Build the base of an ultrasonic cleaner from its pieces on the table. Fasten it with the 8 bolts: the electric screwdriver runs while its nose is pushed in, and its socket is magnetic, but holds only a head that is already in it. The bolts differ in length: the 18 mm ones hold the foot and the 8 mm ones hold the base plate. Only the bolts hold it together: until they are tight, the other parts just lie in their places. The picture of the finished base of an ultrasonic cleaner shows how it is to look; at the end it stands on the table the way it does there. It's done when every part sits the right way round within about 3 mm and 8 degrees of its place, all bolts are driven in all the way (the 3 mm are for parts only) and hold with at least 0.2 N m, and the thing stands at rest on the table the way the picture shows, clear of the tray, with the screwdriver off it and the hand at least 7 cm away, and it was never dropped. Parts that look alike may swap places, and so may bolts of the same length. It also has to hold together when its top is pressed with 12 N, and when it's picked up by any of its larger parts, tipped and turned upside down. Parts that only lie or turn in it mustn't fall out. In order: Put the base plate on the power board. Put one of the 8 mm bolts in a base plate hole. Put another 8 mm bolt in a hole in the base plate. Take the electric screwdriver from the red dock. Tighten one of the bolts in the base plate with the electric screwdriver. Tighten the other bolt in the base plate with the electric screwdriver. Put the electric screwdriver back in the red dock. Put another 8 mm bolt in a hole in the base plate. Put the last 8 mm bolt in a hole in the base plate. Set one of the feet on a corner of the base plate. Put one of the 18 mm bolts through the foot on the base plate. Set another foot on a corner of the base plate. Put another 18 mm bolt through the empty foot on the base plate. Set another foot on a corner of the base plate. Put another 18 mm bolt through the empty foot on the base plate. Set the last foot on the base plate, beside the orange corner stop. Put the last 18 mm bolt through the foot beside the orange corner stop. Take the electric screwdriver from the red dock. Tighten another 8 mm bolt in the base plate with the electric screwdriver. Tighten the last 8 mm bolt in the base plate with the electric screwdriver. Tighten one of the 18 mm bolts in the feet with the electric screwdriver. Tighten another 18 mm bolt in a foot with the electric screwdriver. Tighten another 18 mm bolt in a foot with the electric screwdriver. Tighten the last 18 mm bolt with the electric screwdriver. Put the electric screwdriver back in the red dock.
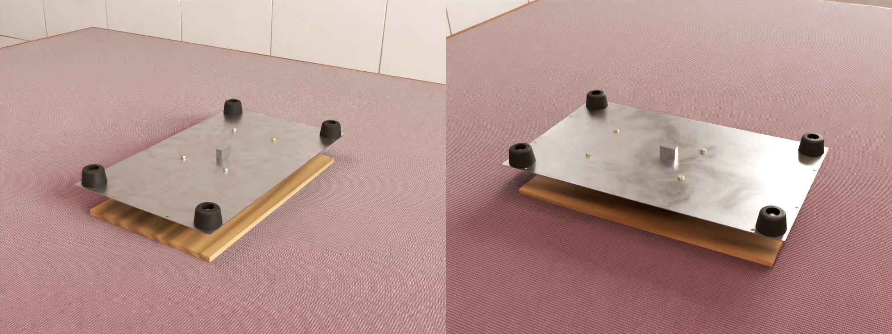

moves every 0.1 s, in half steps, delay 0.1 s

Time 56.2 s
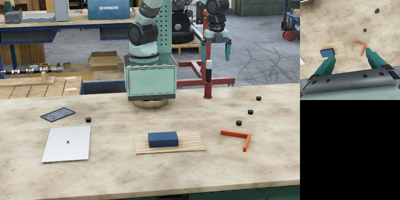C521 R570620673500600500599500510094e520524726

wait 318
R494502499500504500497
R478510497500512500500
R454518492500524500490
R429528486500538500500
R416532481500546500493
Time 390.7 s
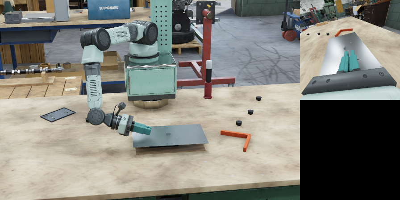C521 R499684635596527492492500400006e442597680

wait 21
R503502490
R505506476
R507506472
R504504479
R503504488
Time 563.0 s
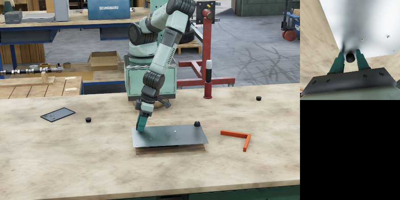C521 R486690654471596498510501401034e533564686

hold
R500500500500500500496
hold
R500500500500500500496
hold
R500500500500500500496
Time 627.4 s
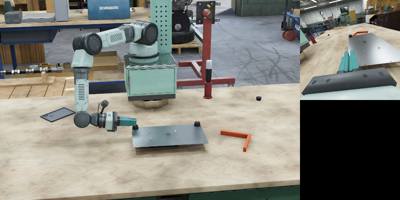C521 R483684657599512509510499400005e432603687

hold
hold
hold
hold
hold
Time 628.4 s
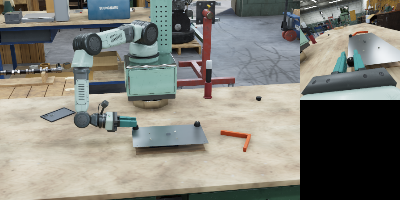C521 R483684657599512509510499400024e432603687

hold
hold
hold
hold
hold
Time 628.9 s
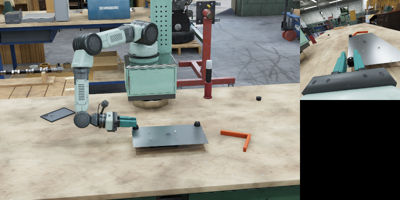C521 R483684657599512509510499400024e432603687

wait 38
R500488500
R498468501
R479458498500506510507
R446458491499516528500
R418468491499522541515
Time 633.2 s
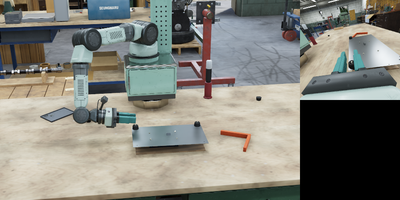C521 R480677657598518506506500400024e430590690

R402480496500526550500
R402496506503526550509
R405506517506528551500
R409512526509528551506
R408514534511528552500
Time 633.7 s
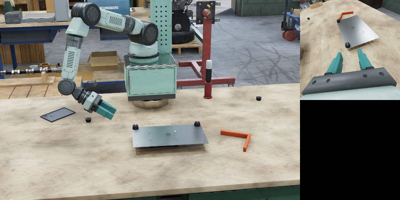C521 R457674658581556486484500401047e431569698

R410516543514528552500
R416516551517528550500
R425518567521526547500
R444520582522526546500
R458526594524526545500
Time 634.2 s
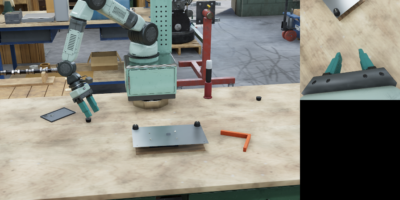C521 R431679674537591482456500410053e440551704

R472532596526524541500
R483538590525522536500
R491540572520518530500
R495540549514512519500
R497534522508506507500
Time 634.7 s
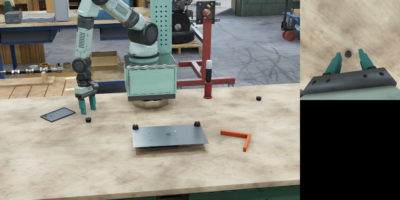C521 R425687695504600496439500421053e442550704

R499524506
hold
hold
hold
hold
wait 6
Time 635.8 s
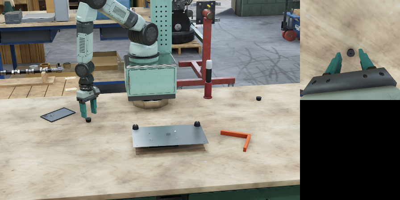C521 R425692698501600500437500422053e438553704

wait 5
R500502500
R498506501
R497510500500500500496
R497518500
R498524501
R498524501500500503496
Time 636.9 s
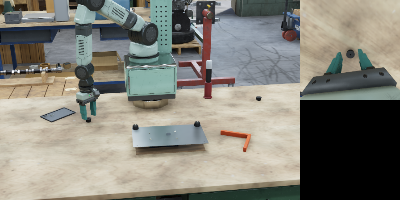C521 R424696698501600500437501423049e436556704

R500520500
R499514498500500500496
R499510498
R502506499500500500496
hold
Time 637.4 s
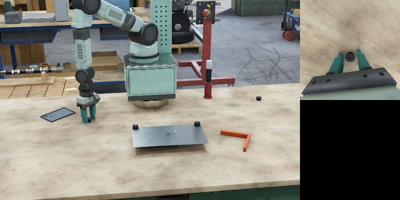C521 R424700698500600500437500422037e431560705

R501500502500500500496
hold
R500500500500500500496
hold
R500500500500500500496
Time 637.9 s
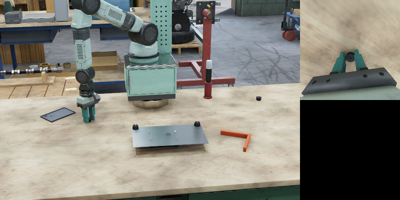C521 R424700698500600500437500422029e430560706

hold
R500500500500500500496
hold
R500500500500500500496
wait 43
R500494500
R497476500
R497458492499500498500
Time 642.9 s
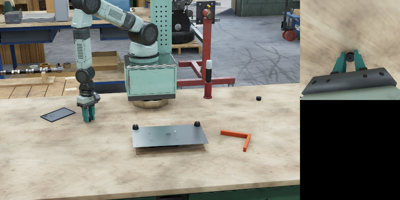C521 R424698698500600500437500422027e433558705

R495444466493500490500e549458488
R497442437487498482500
R504448419482498476500
R514456409477498470500
R537466409475498466500
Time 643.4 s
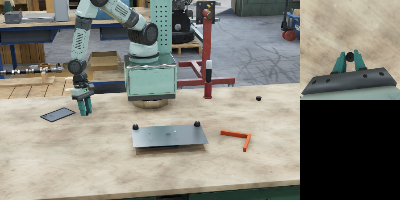C521 R425684681518597486438500422027e441550704

R562470413471498464500
R581474429472498466500
R591478444473498468500
R594482449476498468500
R593486447477498470500
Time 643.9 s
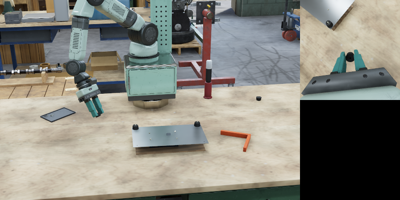C521 R446677662546581465440500420027e434553708

R587492442477498470500
R583496435476498468500
R577496429476498468500
R575494423475498466500
R569498423475498466500
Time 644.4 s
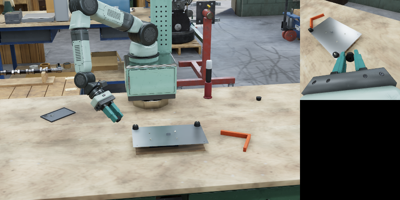C521 R468675644568555451442500419027e426567705

R570506417475498464500
R565514421475498464500
R559522425476500465500
R547532439480500470500
R535536456484500479500
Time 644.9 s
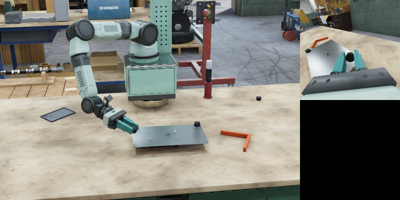C521 R484678625580522445443500417027e423591697

R518534477
R508528491498500497500
R502516499
hold
hold
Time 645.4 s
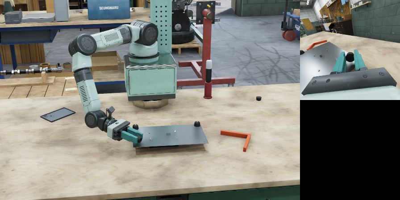C521 R487685621582514444444500417027e425607693

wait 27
R500504500
R500508500
R500510500
R500510500
R500506500
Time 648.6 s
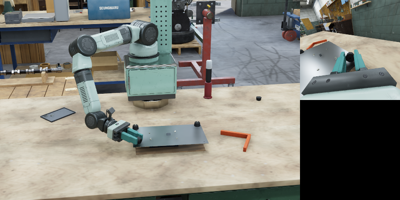C521 R487687621582514444444500417027e425609693

hold
R500502500500500500515
R500502500500500500511
hold
hold
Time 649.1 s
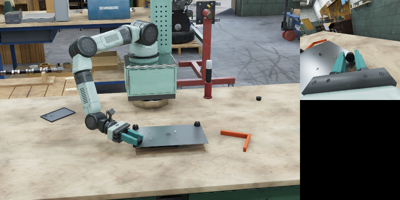C521 R487687621582514444444500417037e425609693

hold
hold
hold
hold
hold
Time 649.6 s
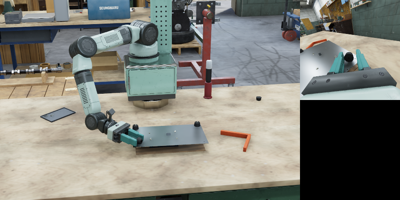C521 R487688621582514444444500417038e425609693

hold
hold
hold
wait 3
R500498500501500502500
R500498500506500508500
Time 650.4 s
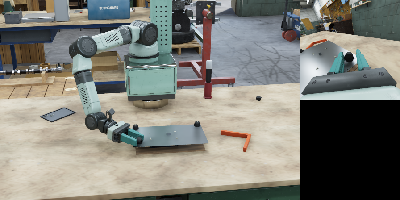C521 R487687621582514444444500417038e425609693

R502498499510500517500
R504498499519500528500
R504496499526500538500
R503494500531500544500
R503494500531498547500
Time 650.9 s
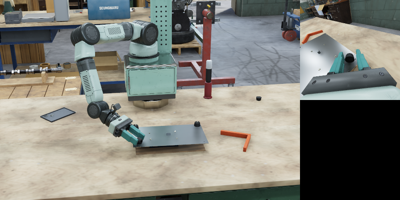C521 R488687621575542449444500417038e429594690

R501496502531498547500
R500500503531500544500
R500500500531500544500
R500500497531500547500
R500502497531500547500
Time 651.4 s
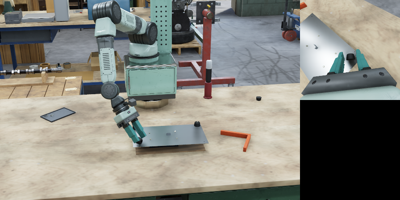C521 R488686621549581468445500417038e455569681

R502504496531500547500
R502508499531500547500
R500510500531500547500
R498512501532500546500
R498510501531500544500
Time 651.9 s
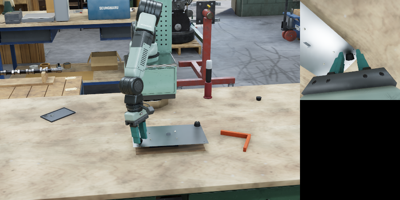C521 R488688620505600497444500417038e507569674

R498508501526500541500
R500508503521498534500
R500506503516498525500
R498502501512500516500
R498500501506500508500
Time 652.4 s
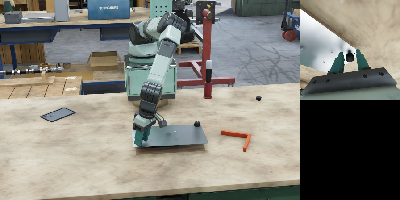C521 R488689621478596515445500417038e524584674

R500502500
hold
hold
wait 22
R500502503500504500500
R500504503500508500500
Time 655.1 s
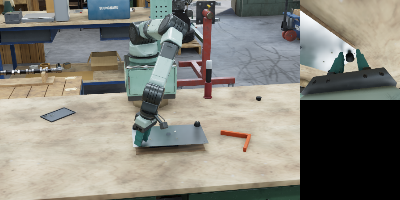C521 R488689621476596516445500417038e524584674

R500504503500508500500
R500504503500506500496
R498502501500504500500
hold
R500500500500500500496
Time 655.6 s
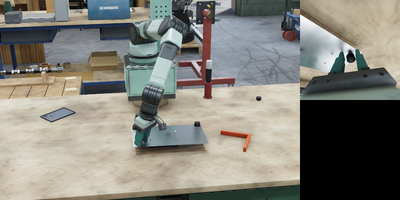C521 R488690621478596517440500420034e524585673

hold
R500500500500500500496
hold
R500500500500500500496
hold
R500500500500500500496
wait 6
Re493494498
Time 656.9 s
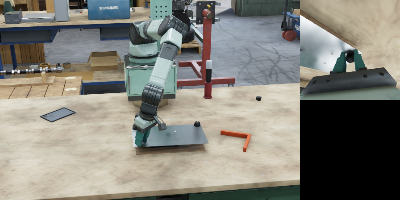C521 R488690621478596518440501420027e524585673

R502498499498500497500
R502494499492500489500
R500490500484500479500
R500486497477500470500
R502484496473500460500
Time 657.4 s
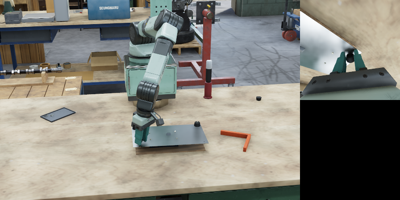C521 R488689621489599509440500420027e520579673

R500488497469500456500
R499492496467500457500
R501492494467500457500
R501492494467500457500
R498492497468500454500
